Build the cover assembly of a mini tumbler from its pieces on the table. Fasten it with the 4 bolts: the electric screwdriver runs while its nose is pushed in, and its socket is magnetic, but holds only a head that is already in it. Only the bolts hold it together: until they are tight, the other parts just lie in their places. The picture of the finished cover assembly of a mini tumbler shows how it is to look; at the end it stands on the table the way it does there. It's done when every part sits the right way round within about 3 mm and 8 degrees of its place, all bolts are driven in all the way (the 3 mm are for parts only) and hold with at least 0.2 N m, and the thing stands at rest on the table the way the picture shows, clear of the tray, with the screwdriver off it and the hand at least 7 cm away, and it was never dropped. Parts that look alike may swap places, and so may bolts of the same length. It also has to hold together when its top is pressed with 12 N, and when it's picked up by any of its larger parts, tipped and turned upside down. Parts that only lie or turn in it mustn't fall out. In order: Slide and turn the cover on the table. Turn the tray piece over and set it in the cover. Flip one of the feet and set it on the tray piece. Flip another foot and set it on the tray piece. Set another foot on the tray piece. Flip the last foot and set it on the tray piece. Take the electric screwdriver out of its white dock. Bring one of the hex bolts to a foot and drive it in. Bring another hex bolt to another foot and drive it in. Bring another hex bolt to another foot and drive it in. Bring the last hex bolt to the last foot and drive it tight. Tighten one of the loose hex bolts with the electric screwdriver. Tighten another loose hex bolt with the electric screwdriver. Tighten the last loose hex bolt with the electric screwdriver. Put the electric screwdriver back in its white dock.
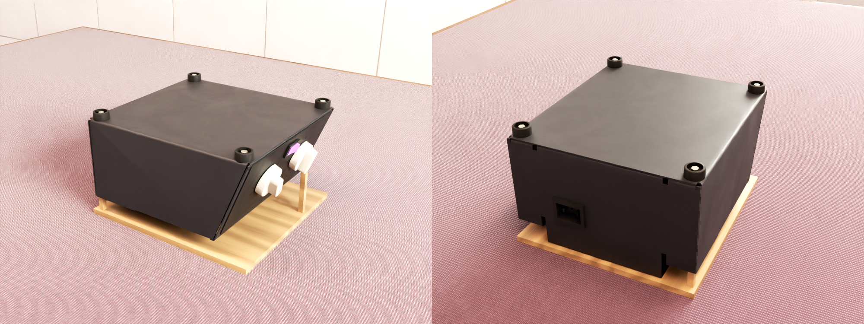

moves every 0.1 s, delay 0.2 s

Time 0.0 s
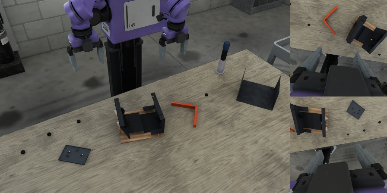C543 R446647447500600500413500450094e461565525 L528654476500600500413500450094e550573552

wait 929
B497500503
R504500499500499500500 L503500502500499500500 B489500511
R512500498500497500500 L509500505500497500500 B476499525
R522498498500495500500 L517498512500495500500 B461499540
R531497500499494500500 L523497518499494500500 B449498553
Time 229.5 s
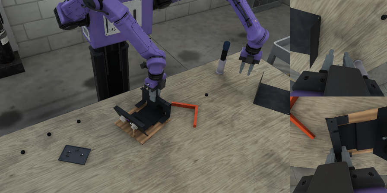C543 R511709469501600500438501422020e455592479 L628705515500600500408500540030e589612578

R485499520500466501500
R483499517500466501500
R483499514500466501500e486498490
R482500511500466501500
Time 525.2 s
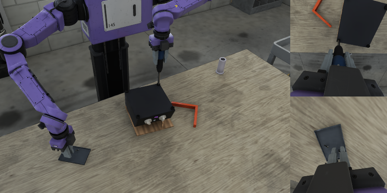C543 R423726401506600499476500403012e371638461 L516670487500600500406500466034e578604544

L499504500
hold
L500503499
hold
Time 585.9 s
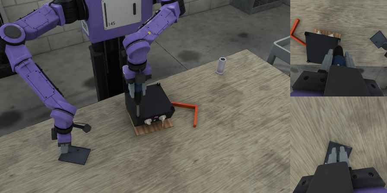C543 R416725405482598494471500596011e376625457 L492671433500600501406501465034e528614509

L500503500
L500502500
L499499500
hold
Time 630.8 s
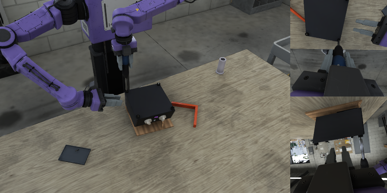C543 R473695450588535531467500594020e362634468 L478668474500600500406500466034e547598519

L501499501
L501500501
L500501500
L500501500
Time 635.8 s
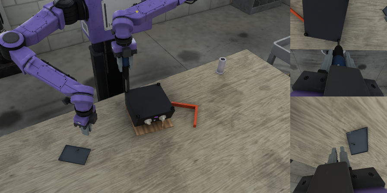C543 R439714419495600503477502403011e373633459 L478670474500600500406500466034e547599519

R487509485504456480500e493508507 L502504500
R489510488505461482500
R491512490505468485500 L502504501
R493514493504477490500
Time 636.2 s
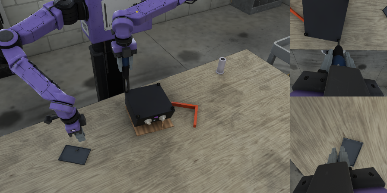C543 R434717414517598508531502405011e367634463 L478670474500600500406500466034e547599519

R496515495502485494500 L500503502
R498514497 L500503501
R500511499500497499500 L499503500
R499507500 L500503499501500500500
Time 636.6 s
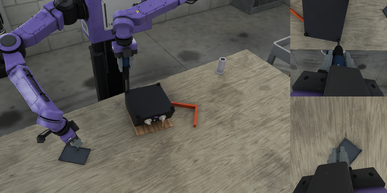C543 R431721411526594521560501420011e370638462 L478670474500600500406500466034e548599519

L500503499
R500501500
L501503499
L501503500
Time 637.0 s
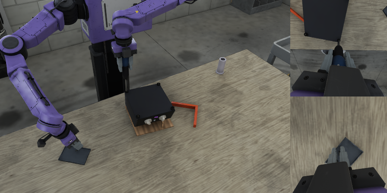C543 R431724411527594521562500421011e371639461 L478670474500600500406500466034e547598519

L500503500
L500502501
L500500501
L500499501
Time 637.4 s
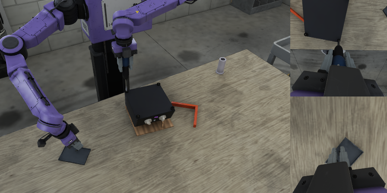C543 R431724411527594521562500421011e371639461 L478670474500600501406500466034e547599519

hold
L500501500
hold
hold
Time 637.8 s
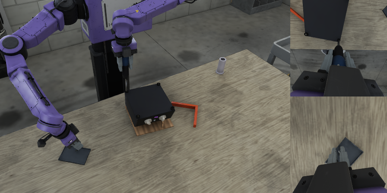C543 R431724411527594521562500421011e371639461 L478670474500600500406500466034e547598519

hold
hold
hold
hold
hold
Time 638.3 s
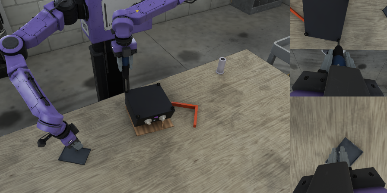C543 R431724411527594521562500421011e371639461 L478670474500600501406500466034e547598519

hold
L500501500
L500499500
L501497500
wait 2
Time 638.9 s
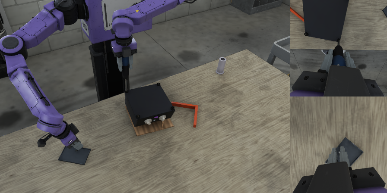C543 R431724411527594521562500421011e371639461 L478670474500600501406500466034e547598519

L501499501
L501500502
L500500502
L499500501
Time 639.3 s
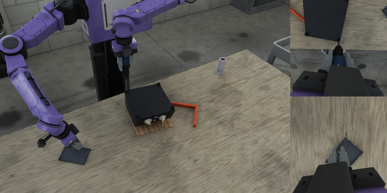C543 R431724411527594521562500421011e371639461 L478669474500600501406500466034e547598519

L498500499
L499500498
hold
L502500499
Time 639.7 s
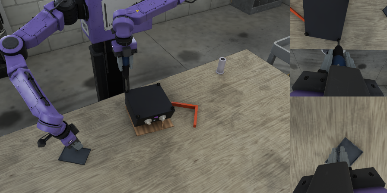C543 R431724411527594521562500421011e371639461 L478669474500600501406500466034e547598519

L502501501
L501503501
L501505501
L501507501
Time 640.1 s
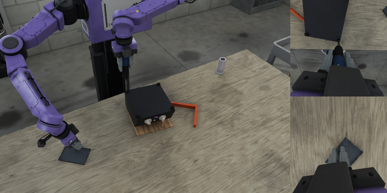C543 R431724411527594521562500421011e371639461 L478670473500600501406500466034e547598519

hold
L500505501
hold
hold
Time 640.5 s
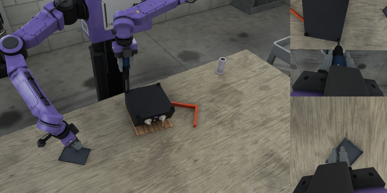C543 R431724411527594521562500421011e371639461 L478670474499600500406500466034e547598519

hold
hold
L500503499
hold
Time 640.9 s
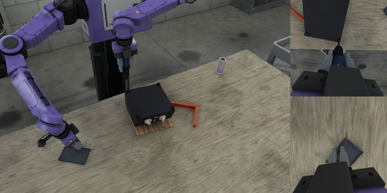C543 R431724411527594521562500421011e371639461 L478671474500600501406500466034e547598519

L501503499
L501503500
Le503505500
L500502501
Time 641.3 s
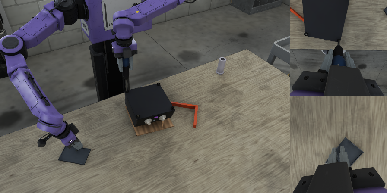C543 R431724411527594521562500421011e371639461 L478671474500600501406500466034e547598519

L500503501
L499503501
L499503500
hold
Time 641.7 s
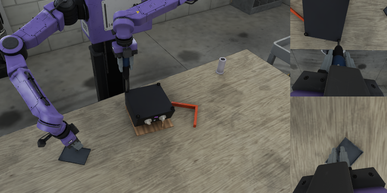C543 R431724411527594521562500421011e371640461 L478671474500600501406500466034e547599519

L499503499
L500503498
hold
hold
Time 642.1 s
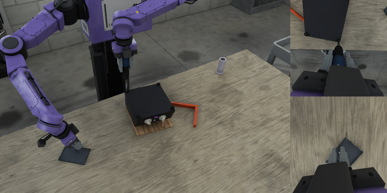C543 R431724411527594521562500421011e371640461 L478671474500600501406500466034e547599519

hold
L500502500
L500500501
L500498501
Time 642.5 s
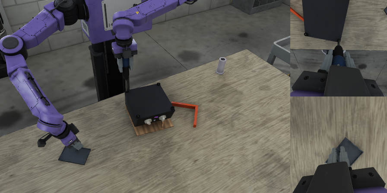C543 R431724411527594521562500421011e371640461 L478671474500600501406501466034e547599519

L500497500
hold
hold
hold
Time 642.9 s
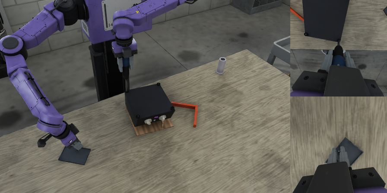C543 R431724411527594521562500421011e371640461 L478671474500600501406500466034e547598519

hold
hold
hold
hold
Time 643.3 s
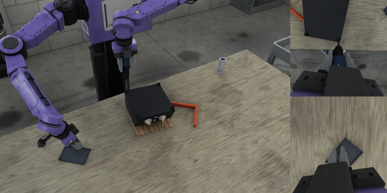C543 R431724411527594521562500421011e371640461 L478671474500600501406500466034e547599519

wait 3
L500497500
L500495500
L500489500
L501483500
L501480500
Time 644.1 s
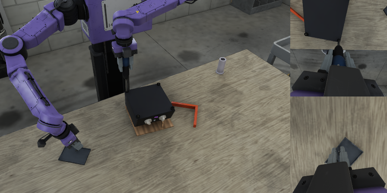C543 R431724411527594521562500421011e371640461 L478670474500600501406500466034e547598519

L501481499e500494503
L501487499
L501493499
hold
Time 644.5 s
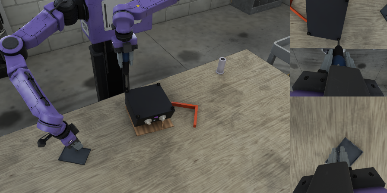C543 R431724411527594521562500421011e371640461 L478664473500600500406500466034e547595521

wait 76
R500500500
R499502500
R499504500500499500500
R499505501500498500500
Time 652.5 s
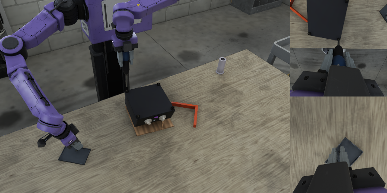C543 R431724410527594521562500421011e371640461 L479663473500600501406500466034e547595521

R500506501
R500507501500498500500
R500507501500498500500
R500506501
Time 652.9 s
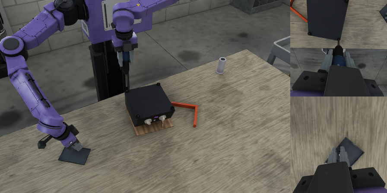C543 R431726411526594522563500422011e372640461 L479663473500600501406500466034e547595521

R499505501
R499505501
R499505501
R500504501
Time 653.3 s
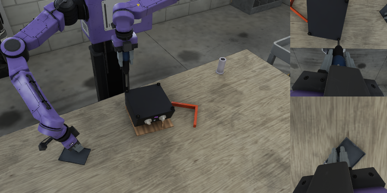C543 R431729411526594522564500423011e373641461 L479663473500600501406500466034e547595521

R500503500
R500503500
R500500500
hold
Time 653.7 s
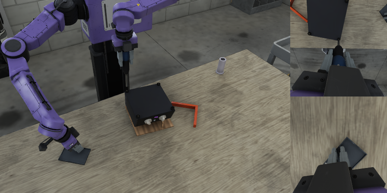C543 R431730411526594522564500423011e373641461 L479663473500600501406500466034e547595521

hold
hold
hold
hold
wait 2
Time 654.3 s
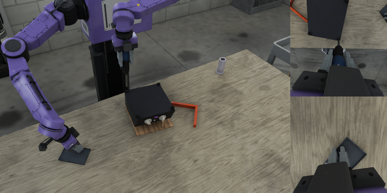C543 R431730411526594522564500423011e373641461 L479663473500600501406500466034e547595521

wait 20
R500500500500500500496
hold
R501500500500500500497
hold
R501500501500500500497
R500500501
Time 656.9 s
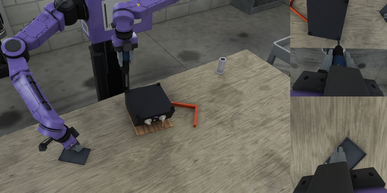C543 R431730411526594522564501423002e373641461 L479663473500600501406500466034e547595521

hold
R500500500500500500504
R500500500
hold
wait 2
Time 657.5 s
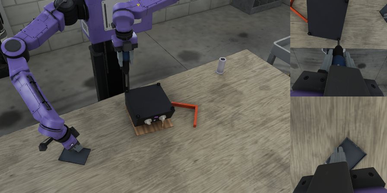C543 R431730411526594523564501423002e373641461 L479663473500600501406500466034e547595521

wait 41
L501499500
R500498500 L504497496
R500496500 L509494491
R500492500 L517489479
R501490501499501500500 L525486469e503504499
R503487502498507502500 L530484462
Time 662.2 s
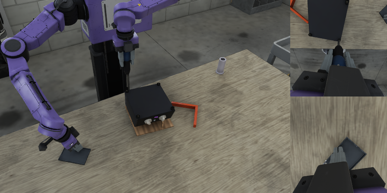C543 R431729411526594522564501423002e373641461 L480662472500600501406500466034e547595521

R506486503497514505500 L530485462
R511485507496524509500 L525487468e498506496
R515486511495532512500 L518490477
R519487515495540515500 L510494487
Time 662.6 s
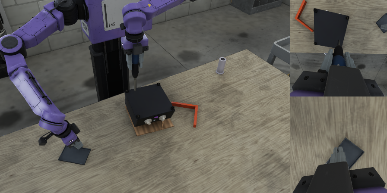C543 R432725411525595518556501417002e370639462 L490657459499600501406500466034e548597520

R521488517496545518500e505494495
R521488519499547519500
R521488520501548520500
R520488521504549520500
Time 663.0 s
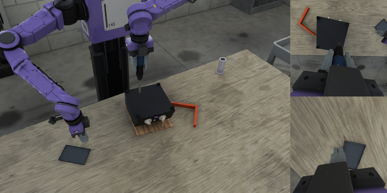C543 R438720417512599503512502401002e369635462 L494655454500600501406500466034e547598519

R521488522506549519500e536495479
R522487523509549518500
R523486525512549517500
R524485526514549515500e536493486
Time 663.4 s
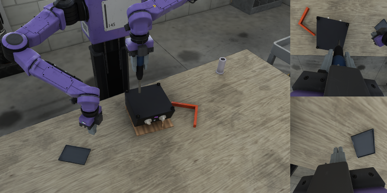C543 R445716424491599507455502411002e378633456 L494655454500600501406500466034e547598519

R525485526516549513500
R527485527518548509500
R529486527519549507500e514498495 L500500501
R530485526519549504500
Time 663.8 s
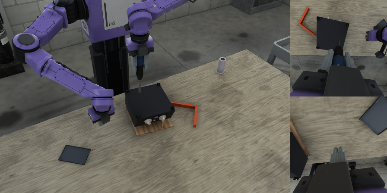C543 R453711433484594531413501451002e390631451 L494655454500600501406500466034e547597519

R532484525520549501500
R533483524520549498500e483503505
R534483523520549495500
R534484523519549492500
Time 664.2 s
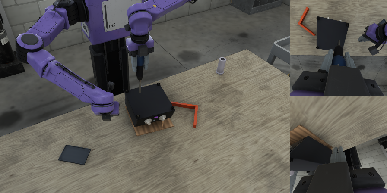C543 R464706442505583555400501507002e394630450 L494655454500600501406500466034e547599519

R534483520518549489500
R534483518516548487500e456508521
R534484515513547486500
R533485513510541486500
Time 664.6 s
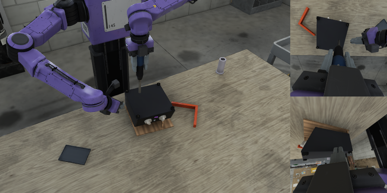C543 R476701450545568558421501561002e384631453 L494655454500600501406500466034e547599520

R530487511507534488500
R526491509505524491500
R521495507502515494500
R516498505
